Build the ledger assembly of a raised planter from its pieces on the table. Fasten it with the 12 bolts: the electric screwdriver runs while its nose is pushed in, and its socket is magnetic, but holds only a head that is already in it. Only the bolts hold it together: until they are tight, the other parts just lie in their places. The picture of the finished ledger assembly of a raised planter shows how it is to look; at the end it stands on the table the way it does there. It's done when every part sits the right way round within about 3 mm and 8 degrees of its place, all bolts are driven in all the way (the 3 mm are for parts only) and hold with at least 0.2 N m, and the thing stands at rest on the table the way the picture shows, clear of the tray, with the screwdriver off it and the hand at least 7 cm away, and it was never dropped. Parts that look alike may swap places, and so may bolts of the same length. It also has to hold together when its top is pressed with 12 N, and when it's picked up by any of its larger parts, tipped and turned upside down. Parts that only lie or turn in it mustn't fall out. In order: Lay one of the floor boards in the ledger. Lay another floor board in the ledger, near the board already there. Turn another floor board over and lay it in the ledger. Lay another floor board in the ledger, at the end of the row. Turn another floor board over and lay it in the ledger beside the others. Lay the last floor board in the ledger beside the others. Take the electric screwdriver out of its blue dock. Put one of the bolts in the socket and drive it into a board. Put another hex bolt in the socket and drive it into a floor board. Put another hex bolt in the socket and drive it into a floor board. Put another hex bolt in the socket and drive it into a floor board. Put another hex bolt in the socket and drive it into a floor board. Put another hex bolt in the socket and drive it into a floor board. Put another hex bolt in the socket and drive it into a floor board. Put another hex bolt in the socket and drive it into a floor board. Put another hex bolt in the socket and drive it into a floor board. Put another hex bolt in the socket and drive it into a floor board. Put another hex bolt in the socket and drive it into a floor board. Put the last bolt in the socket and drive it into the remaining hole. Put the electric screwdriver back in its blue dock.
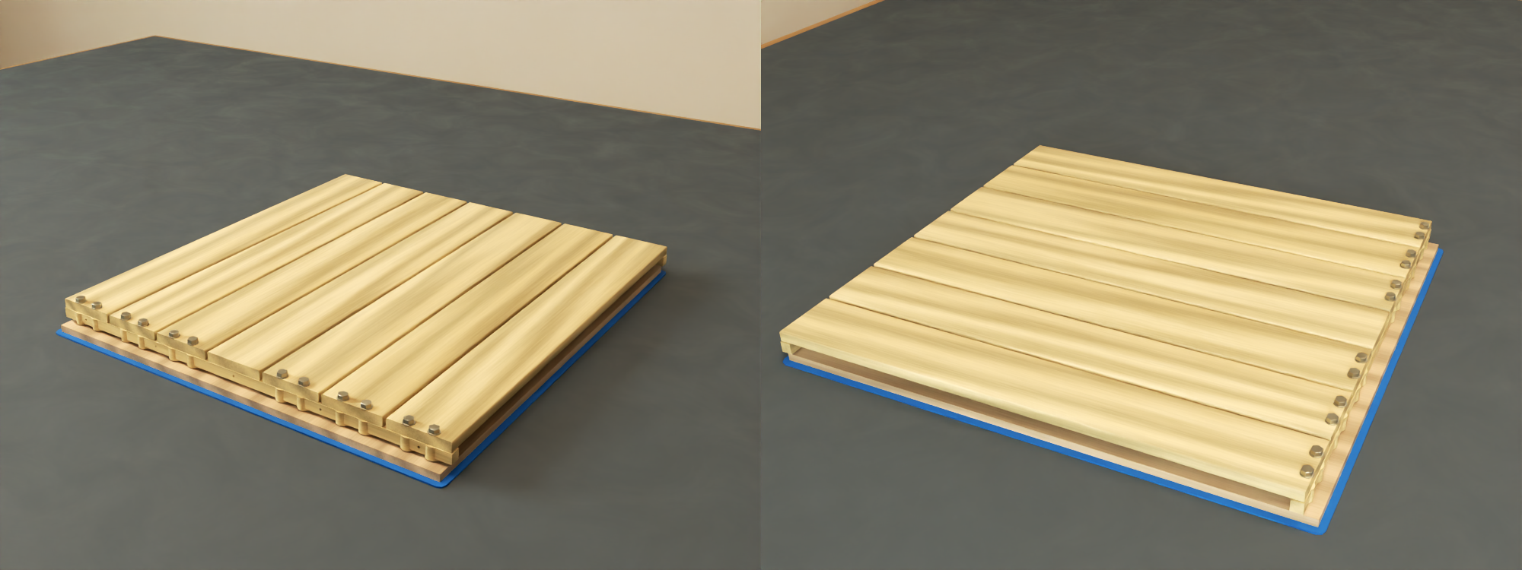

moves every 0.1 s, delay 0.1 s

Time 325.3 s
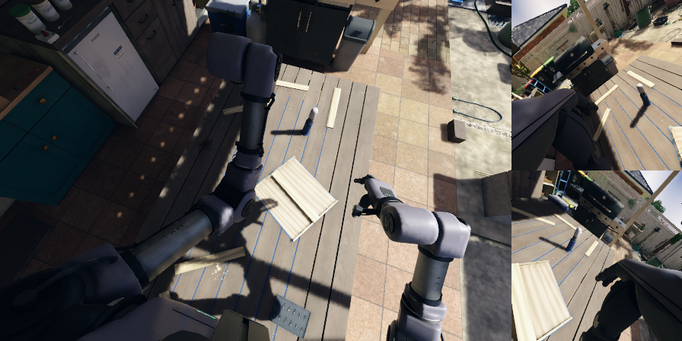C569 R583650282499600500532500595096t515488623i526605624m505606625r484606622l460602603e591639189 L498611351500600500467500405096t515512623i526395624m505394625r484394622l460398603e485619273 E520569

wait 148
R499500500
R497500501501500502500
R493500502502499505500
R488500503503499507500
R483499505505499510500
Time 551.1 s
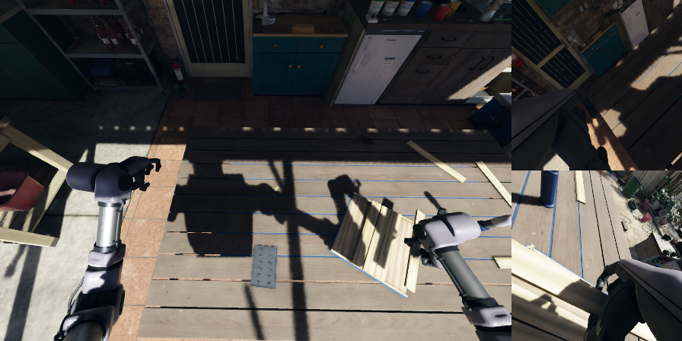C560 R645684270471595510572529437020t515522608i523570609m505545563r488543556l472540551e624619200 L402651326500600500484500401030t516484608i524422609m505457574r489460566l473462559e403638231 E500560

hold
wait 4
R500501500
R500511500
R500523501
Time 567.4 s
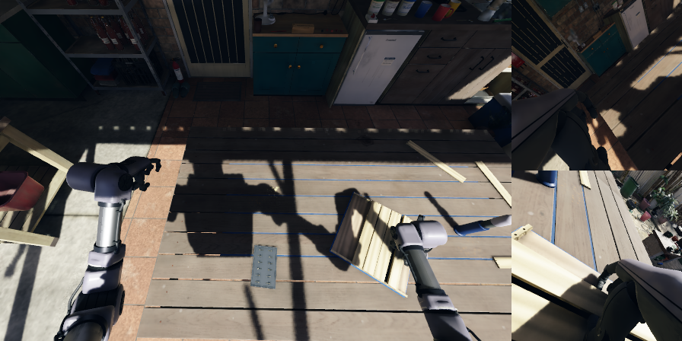C560 R645704270475596511572526436024t515519609i523572609m505545563r488543556l472540551e609635205 L402651326500600500483500401030t516484608i524422609m505457574r489460566l473462559e403638231 E500560

hold
Rt501499500
Rt500497500i500502500m500500501
Rt500495501i500504500m500499505r500498504l500499504
Rt500496501m500500506r500499505l501497505
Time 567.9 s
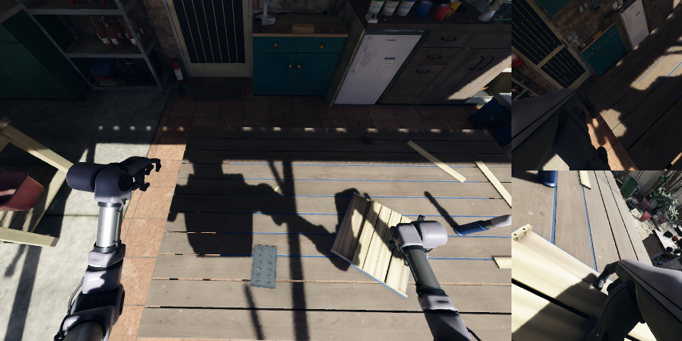C560 R645704270475596511572526436028t515517609i523574609m505545563r488543556l472540551e609635205 L402651326500600500483500401030t516484608i524422609m505457574r489460566l473462559e403638231 E500560

Rm500500506r500499505l501498506
Rm500500506r500499506l500499505
Rm500499505
Rr500499504l500500502
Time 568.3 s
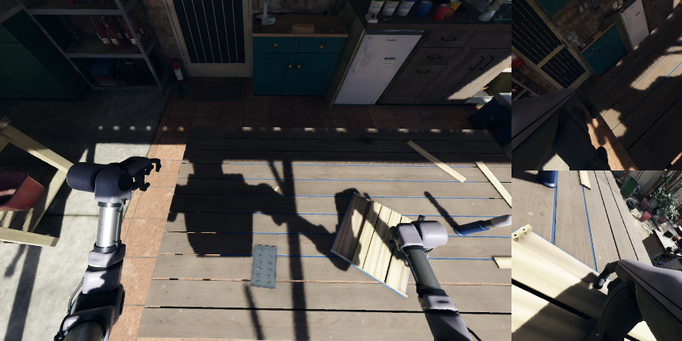C560 R645704270475596511572526436032t515514609i524577609m505544572r489540564l473538558e609634205 L402651326500600500483500401030t516484608i524422609m505457574r489460566l473462559e403638231 E500560

Rt501500500m500500502l500500501
hold
R500499500
R499492500
R499482499t500501499
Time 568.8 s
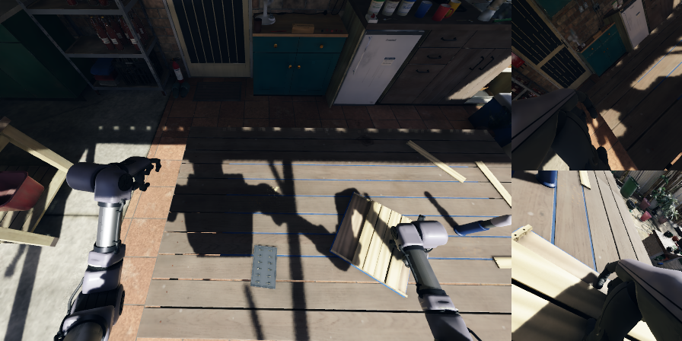C560 R645704270475596511572527436032t516514609i524577609m505544574r489540566l473538559e610634205 L402651326500600500484500401030t516484608i524422609m505457574r489460566l473462559e403638231 E500560

R501475499
R502473499
R501482500
hold
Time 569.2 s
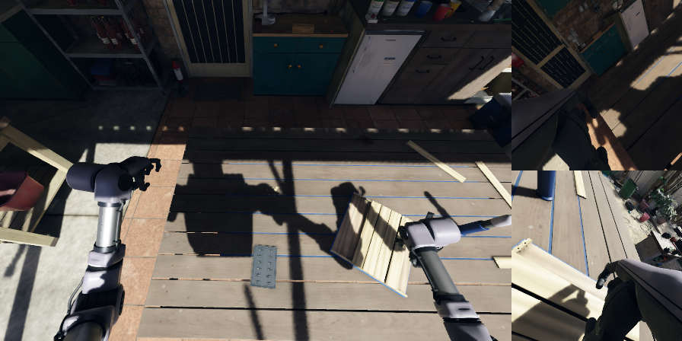C560 R646693270475596512572526436031t516515608i524577609m505544574r489540566l473538559e617628201 L402651326500600500483500401030t516484608i524422609m505457574r489460566l473462559e403638231 E500560

hold
hold
R500500500
hold
hold
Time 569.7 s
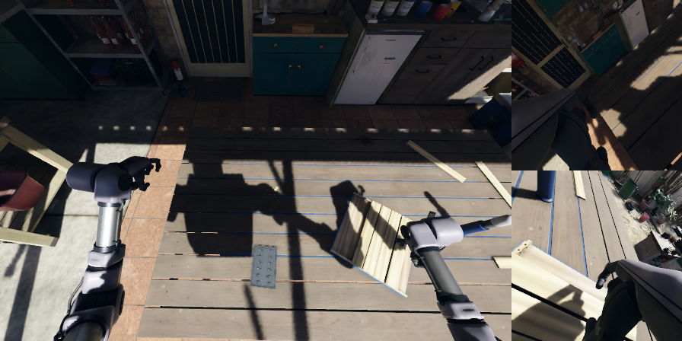C560 R645693270475596511572526436031t516515608i524577609m505544574r489540566l473538559e617628201 L402651326500600500483500401030t516484608i524422609m505457574r489460566l473462559e403638231 E500560

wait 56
B503499499
B509497498
B517493497
B525490495
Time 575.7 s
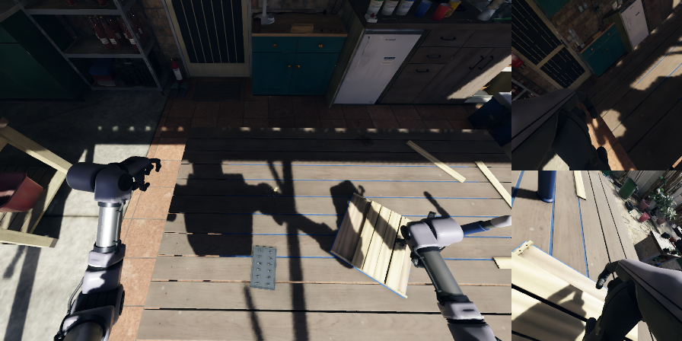C561 R648696275475596512571526435031t516515608i524577609m505544574r489540566l473538559e619631207 L405654335500600500482499402030t516484608i524422609m505457574r489460566l473462559e405640239 E500560

B532487493
B538484491
B544482490
B550480489
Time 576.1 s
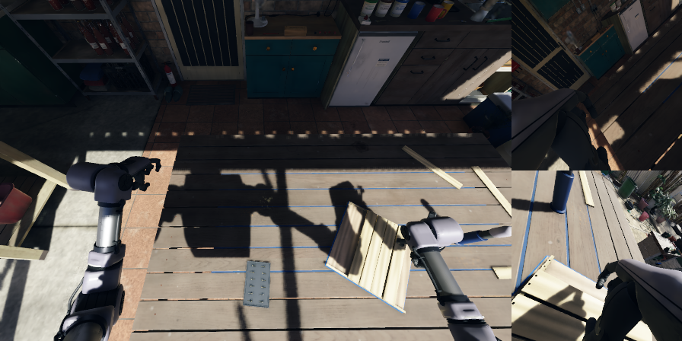C560 R648694277475596512571526435031t516515608i524577609m505544574r489540566l473538559e619628209 L405652336500600500483500402030t516484608i524422609m505457574r489460566l473462559e405638240 E500560

B555478488
B558476487
B561475487
B562474487
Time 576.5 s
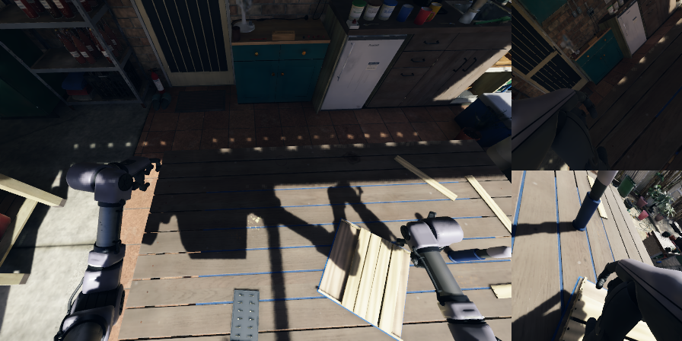C560 R649700276475596512571526435031t516515608i524577609m505544574r489540566l473538559e618635205 L406658335500600500482500402030t516484608i524422609m505457574r489460566l473462559e404645235 E500560

B564473486
B564474486
B563474486
B560475486
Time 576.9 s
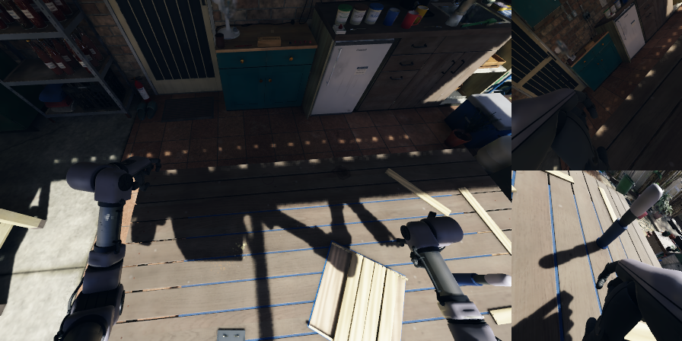C559 R646693275475596512571526434031t516515608i524577609m505544574r489540566l473538559e614628204 L404651337500600500481500402030t516484608i524422609m505457574r489460566l473462559e401638237 E500560

B557477487
B554478488
B548480490
B543483491
